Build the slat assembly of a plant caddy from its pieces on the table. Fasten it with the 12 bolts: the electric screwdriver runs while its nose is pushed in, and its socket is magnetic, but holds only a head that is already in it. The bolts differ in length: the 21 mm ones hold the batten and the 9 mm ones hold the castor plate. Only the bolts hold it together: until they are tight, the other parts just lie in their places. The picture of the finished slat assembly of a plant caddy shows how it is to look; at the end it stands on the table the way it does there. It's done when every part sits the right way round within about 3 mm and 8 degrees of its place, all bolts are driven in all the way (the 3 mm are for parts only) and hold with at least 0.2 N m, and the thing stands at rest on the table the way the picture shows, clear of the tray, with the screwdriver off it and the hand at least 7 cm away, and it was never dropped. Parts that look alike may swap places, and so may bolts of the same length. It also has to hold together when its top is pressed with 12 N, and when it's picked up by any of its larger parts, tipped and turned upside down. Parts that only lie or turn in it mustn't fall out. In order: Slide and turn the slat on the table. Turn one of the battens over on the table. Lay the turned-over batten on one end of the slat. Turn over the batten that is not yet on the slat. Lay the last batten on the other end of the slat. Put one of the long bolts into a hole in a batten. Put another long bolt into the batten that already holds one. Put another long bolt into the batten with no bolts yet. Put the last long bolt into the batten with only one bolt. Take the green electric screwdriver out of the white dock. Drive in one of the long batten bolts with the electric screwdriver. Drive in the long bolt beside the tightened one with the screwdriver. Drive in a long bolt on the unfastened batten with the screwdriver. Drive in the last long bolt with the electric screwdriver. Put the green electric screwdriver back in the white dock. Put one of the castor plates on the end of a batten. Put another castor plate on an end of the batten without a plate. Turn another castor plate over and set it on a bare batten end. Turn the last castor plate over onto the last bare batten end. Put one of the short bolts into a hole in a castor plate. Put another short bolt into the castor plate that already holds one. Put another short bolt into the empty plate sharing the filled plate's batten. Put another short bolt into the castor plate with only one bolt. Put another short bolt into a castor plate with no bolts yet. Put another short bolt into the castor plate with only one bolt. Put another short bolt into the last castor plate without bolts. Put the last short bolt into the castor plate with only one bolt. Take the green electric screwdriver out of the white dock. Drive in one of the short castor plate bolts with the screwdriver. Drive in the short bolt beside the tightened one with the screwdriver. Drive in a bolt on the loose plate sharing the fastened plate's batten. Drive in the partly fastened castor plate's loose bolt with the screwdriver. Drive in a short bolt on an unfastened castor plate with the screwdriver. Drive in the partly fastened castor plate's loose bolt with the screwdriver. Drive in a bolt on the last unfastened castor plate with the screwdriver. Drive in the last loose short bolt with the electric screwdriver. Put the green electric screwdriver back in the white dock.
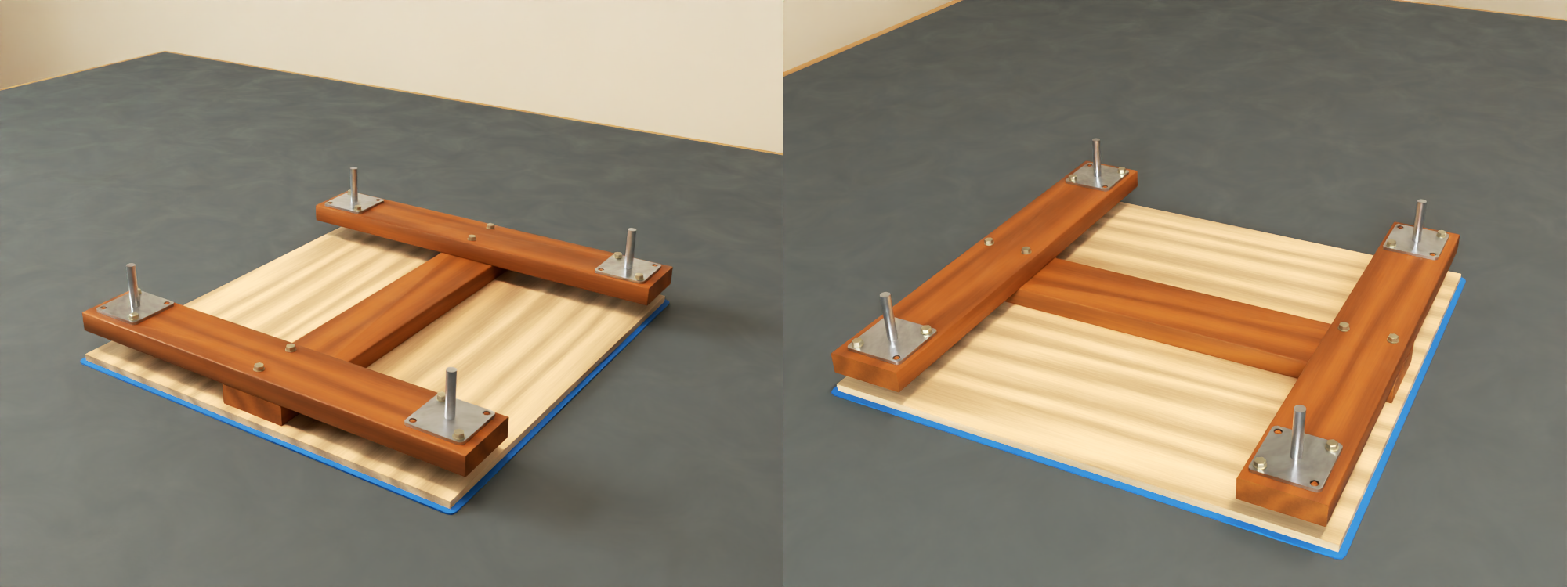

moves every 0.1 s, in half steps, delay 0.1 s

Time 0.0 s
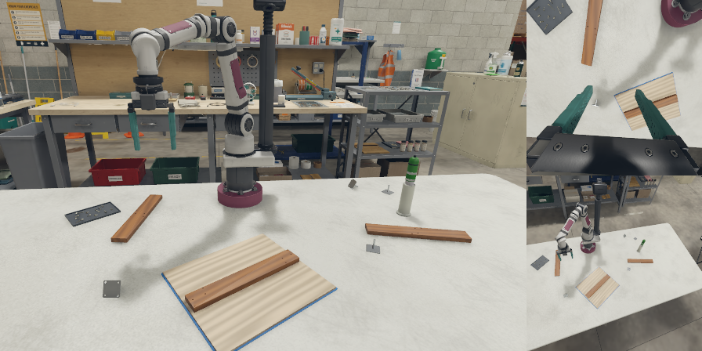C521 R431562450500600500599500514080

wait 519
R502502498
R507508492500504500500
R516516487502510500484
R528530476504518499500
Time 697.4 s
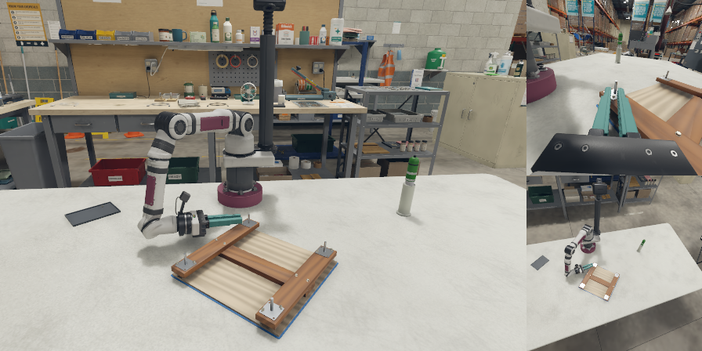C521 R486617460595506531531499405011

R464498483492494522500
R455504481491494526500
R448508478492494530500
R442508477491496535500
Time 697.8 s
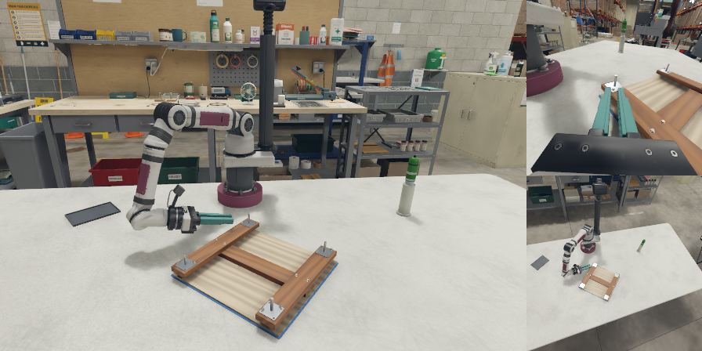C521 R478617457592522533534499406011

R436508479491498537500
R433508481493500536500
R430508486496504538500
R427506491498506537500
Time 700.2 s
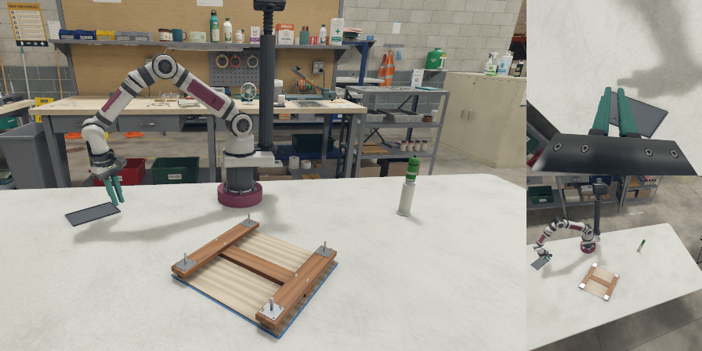C521 R380620487508599510444513418011

R422512547499522523500
R439516539500516518500
R459520527501510514500
R477522517500506508500
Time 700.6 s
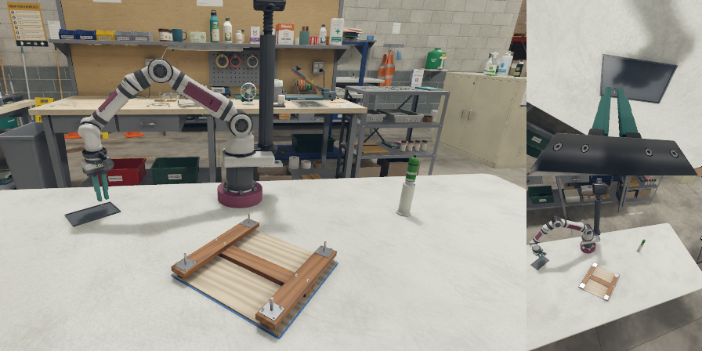C521 R363622497494599509431502428011

R491518508
R498514502
hold
hold
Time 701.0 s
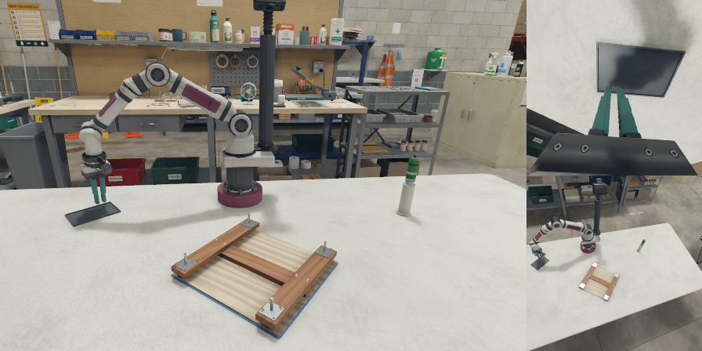C521 R360626499490599509429500430011

hold
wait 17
R505502497500498500500
R509504494500496500500
R511508492500494500500
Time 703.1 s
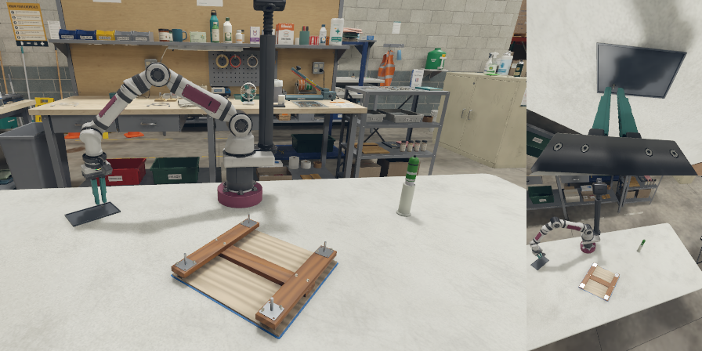C521 R361626499490599509429500429011

R511514492502494500500
R505514495500496500500
R504514497500498500500
R502512500
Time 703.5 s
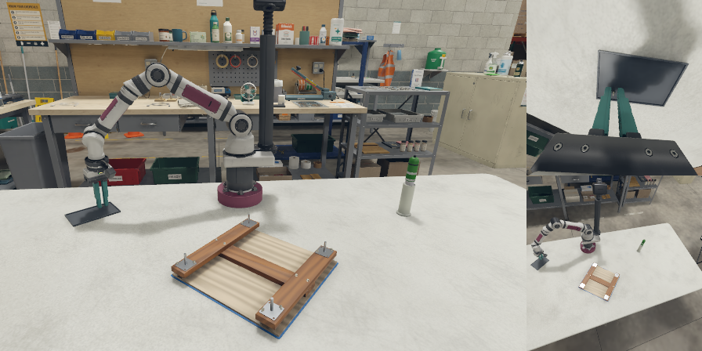C521 R362629497490599509432500427011

R502508500
hold
hold
R500504500500500500489
hold
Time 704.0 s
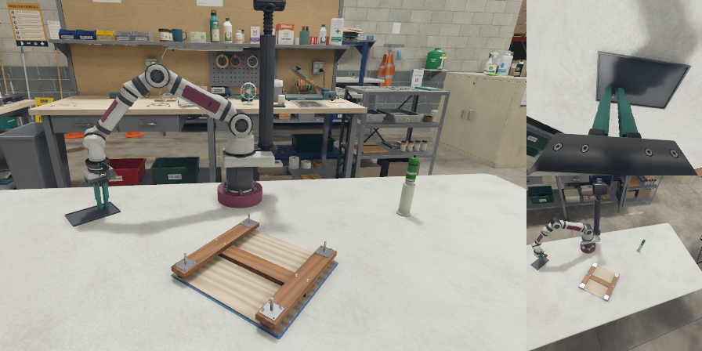C521 R363630497489599510432500426011

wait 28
R500502500
R500496500
R500486500
R502476500
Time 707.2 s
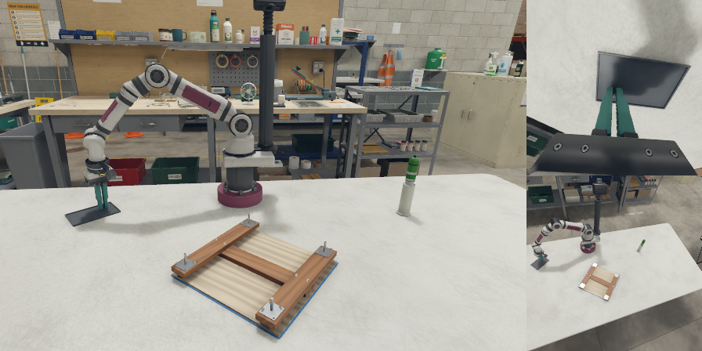C521 R363629497489599510432500426006

R505470497500496498500
R512468491501492496500
R527470480505488493500
R541476471506480491500
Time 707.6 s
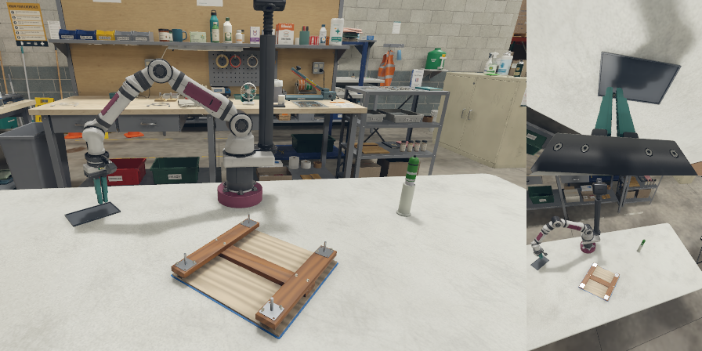C521 R365623496491599510435501424006

R552482465508474488500
R559486461509470486500
R564492462509468486500
R564494464509468486500
